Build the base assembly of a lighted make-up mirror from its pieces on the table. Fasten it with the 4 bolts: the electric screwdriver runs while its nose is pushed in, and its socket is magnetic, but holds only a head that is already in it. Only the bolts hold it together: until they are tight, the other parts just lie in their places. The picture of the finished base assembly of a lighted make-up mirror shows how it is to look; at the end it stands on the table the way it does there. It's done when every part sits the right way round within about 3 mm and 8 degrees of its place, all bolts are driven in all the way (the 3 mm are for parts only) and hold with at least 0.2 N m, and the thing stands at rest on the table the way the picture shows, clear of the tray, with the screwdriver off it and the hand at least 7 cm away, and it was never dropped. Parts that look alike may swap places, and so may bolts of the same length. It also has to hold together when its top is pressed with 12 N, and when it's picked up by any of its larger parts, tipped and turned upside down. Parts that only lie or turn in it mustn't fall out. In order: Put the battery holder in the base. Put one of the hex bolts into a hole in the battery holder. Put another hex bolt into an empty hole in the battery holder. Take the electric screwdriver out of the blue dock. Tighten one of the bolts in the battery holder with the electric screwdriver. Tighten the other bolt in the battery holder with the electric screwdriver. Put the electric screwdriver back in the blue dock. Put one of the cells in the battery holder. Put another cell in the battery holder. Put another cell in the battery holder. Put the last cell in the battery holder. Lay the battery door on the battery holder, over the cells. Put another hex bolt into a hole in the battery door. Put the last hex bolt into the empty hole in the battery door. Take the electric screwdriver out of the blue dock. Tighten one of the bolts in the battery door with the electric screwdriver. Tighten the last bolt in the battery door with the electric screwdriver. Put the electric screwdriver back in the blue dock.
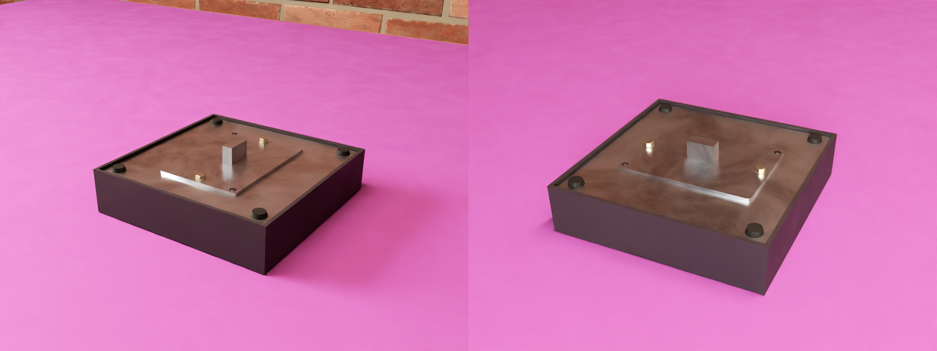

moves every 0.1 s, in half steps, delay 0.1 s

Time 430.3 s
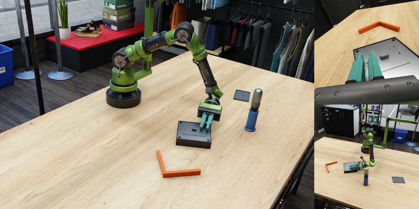C529 R559674512470527409405500531013e536593568

hold
hold
hold
hold
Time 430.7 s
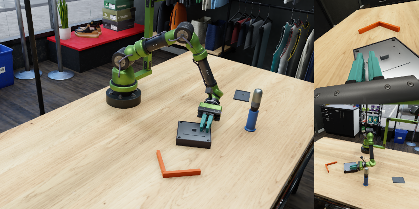C529 R559674512470527409405500531013e536593568

hold
hold
hold
hold
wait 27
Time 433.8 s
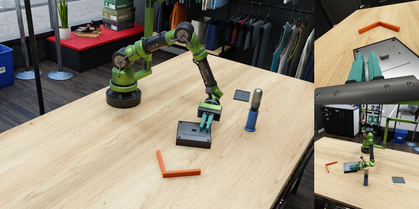C529 R559674512470527409405500531013e536593568

hold
R500500500
R500498500
R500490500
R500480500500500500511
R500466500500502500500
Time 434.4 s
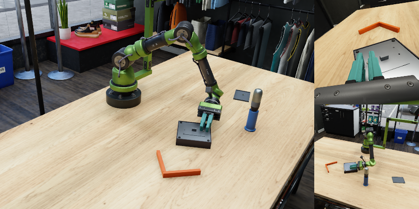C529 R559672512470527409405500531013e535591568

R500456500503504500500e479470498
R501454499507512496500
R501458499511522492500
R504470501519534488500
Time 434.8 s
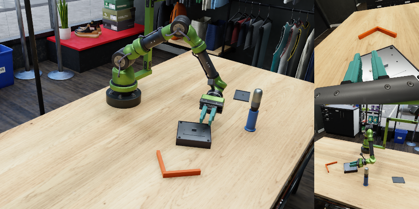C529 R559663512463533413408501540024e530585567

R503480503524542485500
R504488504527546482500
R504490504526548481500
R504490504524548476500
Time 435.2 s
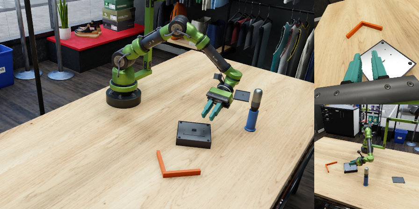C529 R560660512443553437427502568024e530586563

R503490503522548473500
R504490504519548473500
R504490504517548472500
R504490504513548470500e481504463
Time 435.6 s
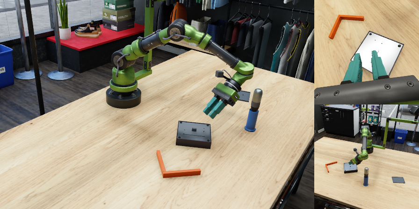C529 R561657513439573468456502590024e528588557

R504490504512548469500
R504492504507548468500
R506490503505548468500
R506490503503548466500
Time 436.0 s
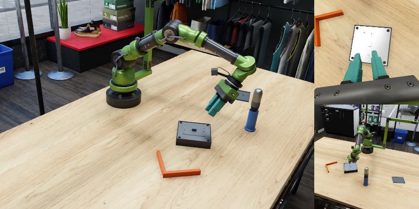C529 R562655514451587493491502600024e522586550

R506490503500548466500
R504490504496548467500
R504490504493548467500
R506490506491548467500
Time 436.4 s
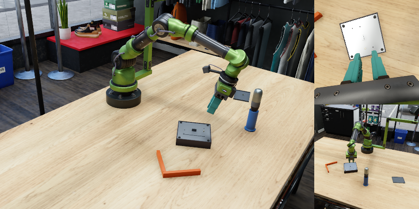C529 R563653515475597505527502596024e511579547

R508490506489546469500
R517490512488538473500
R527490519490526479500
R545492532495506483500
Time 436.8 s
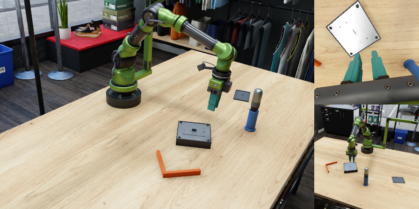C529 R567651518496600501553501585024e503571551

R560494545496486490500
R571494559499472496500
R578496569500466500500
R575496574500464500500e547526508
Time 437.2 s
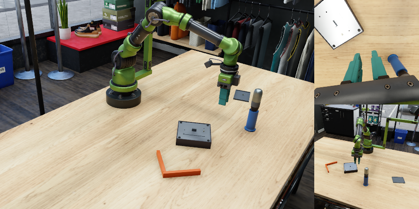C529 R582650530500600500538500592024e510573554

R573494577500464500500
R567494580500464500500
R564498583500464500500
R558498583501466499500
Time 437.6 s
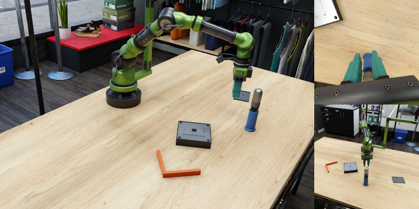C529 R596649547500600500512500599024e520579558

R557500584501466499500
R554502587500466500500
R551504590500466500500
R546508592499468499500
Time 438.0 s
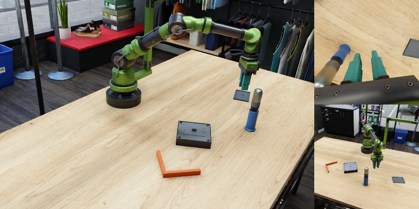C529 R608649566500600500487500599024e531586566

R541514594499468499500
R538518594501468499500
R537522592501468499500
R531528589500470500500
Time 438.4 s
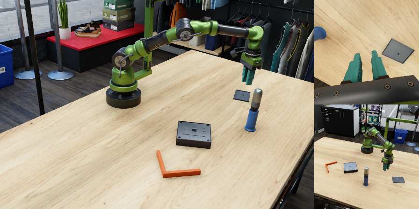C529 R616653586500600500463500593024e539594577

R526538587500472500500
R520550584501474499500
R516558579501476499500
R513562571500478500500
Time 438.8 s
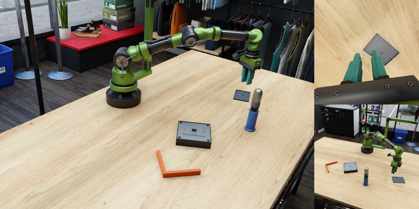C529 R621663604500600500446500584024e544604588

R513564562500482500500
R509562547500488500500
R505556531501492499500
R504544516500494497500
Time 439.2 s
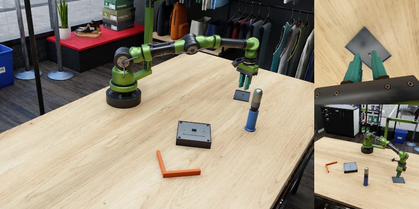C529 R622676615500600500437500578024e547615596

R501532507
R499520501500500500500
R499512499
R501506499
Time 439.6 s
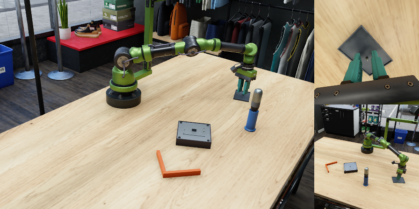C529 R622681615500600500436500577024e547616595

hold
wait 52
R500500500500500500489
hold
R500502500
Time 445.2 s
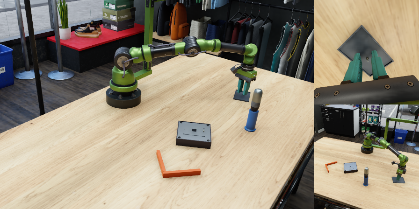C529 R623682615500600500437500577024e548616595

R500504500
R500508500500502500500
R500508500
R500508500500502500500
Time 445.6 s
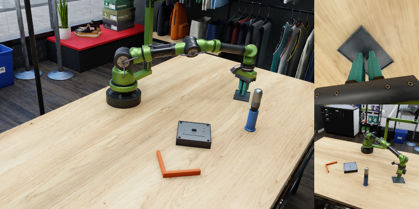C529 R623683615500600500437500578013e548617595

R500508500
R500508500
R500506500
R500506500
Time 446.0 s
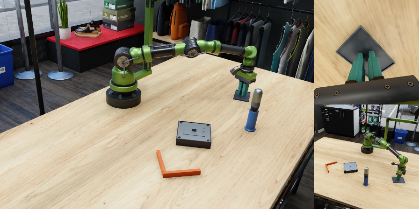C529 R623684615500600500438500578013e548617595

hold
R500504500
R500504500
R499502501500500500487
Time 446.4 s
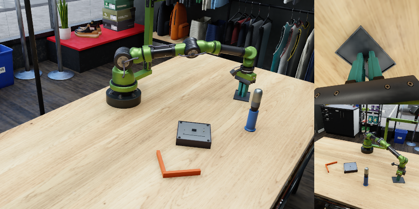C529 R623685615500600500438500578013e548618595

hold
R500502500
hold
hold
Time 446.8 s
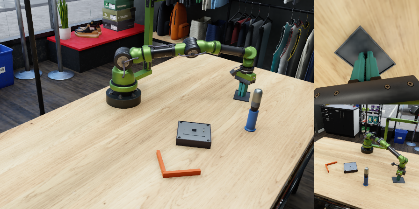C529 R623685615501600500438500578006e548618595

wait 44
R500500500
R500498500
R499490501
R499480501
R499468499
R497458491
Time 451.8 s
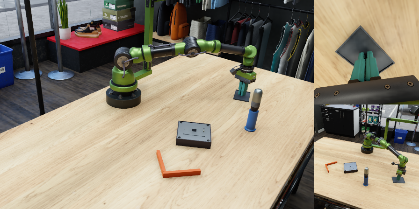C529 R622682615500600500438500578006e547615595

R489456477500496500500e492460469
R478464460501494501500
R468474442500492500500
R456486426500488500500
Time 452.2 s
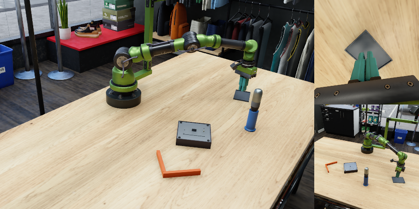C529 R619674609500600500435500576006e544604585

R446494416501486501500
R440496413500486503500
R436496414499486501500
R436498414499484501500
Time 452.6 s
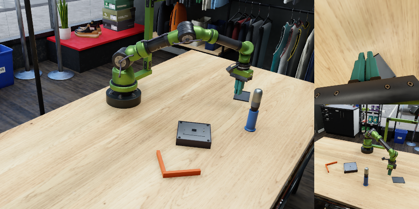C529 R608673591500600500428500569006e534590569

R436498414499484501500
R433496417497484503500e446464447
R432494419497482503500
R432494419496482504500
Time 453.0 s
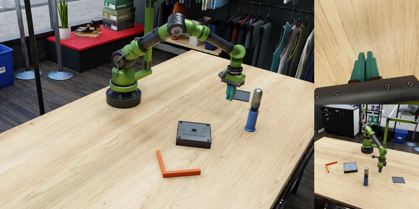C529 R593672573500600499420501560006e522581558

R430492420494482506500
R427492423491482506500
R426494424487480507500
R426496424481478510500
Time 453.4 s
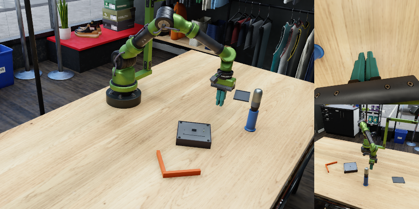C529 R578670556498600494412501548006e511574554

R427496423476478512500
R430496420467478515500
R432494421459478515500e477478522
R434494427453478515500
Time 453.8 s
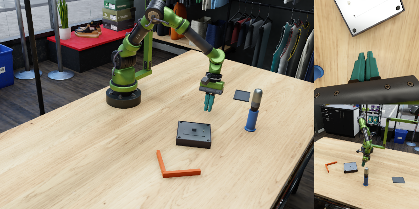C529 R563669539491596473406501533006e504568557

R440494433447480515500
R448494441446482513500
R455494449445486512500
R462496456442488509500
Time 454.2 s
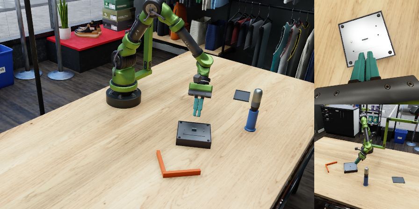C529 R550668525489577438402500518006e505566563

R468496461441488508500
R469498466443488508500
R475500471450490506500
R480504477459492504500
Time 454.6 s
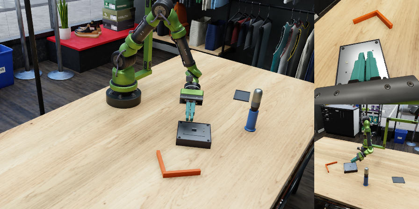C529 R543668517491545411400500510006e517572567

R486508486472494502500
R493514493484496501500
R499514499
R500510500e507512490
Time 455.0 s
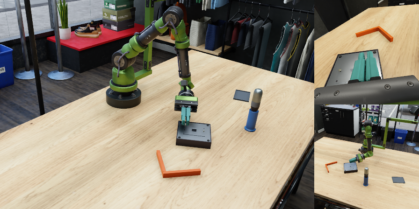C529 R540670514494528404400500506006e525579567

R500506500
hold
hold
hold
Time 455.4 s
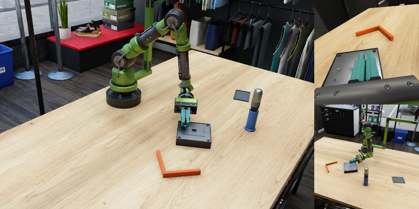C529 R540671514494528404400500506006e525579566

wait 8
R500502500
R500504500
R500508500
R500508500
R501506499
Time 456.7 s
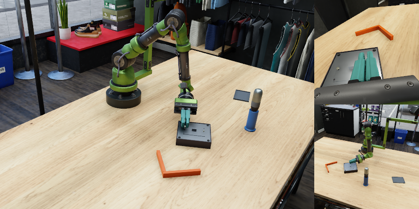C529 R540672514494528404400500506006e526581566

R501504499
R499504499
R499504499
R499504499
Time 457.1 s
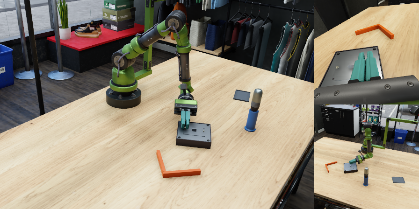C529 R540673514494528404400500506006e526581565

R500504500
R500504500
hold
R500506500
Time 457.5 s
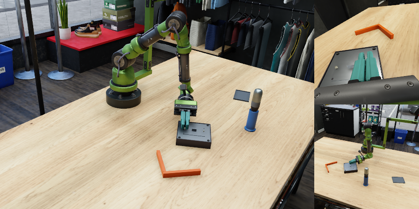C529 R540673514494527404400500506006e527582565

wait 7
R499506501
hold
R499506501501500501500
hold
hold
hold
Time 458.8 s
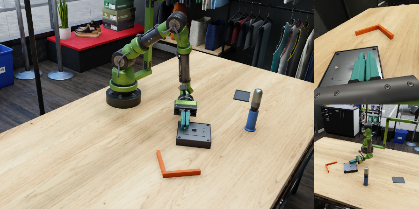C529 R540673514494526404400500506006e527582566

hold
hold
hold
hold
hold
R500506503
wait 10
R499506504
hold
hold
hold
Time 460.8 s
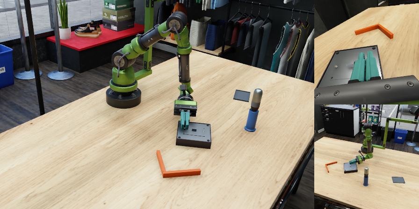C529 R540674514494527404400500506006e527582566

hold
hold
hold
hold
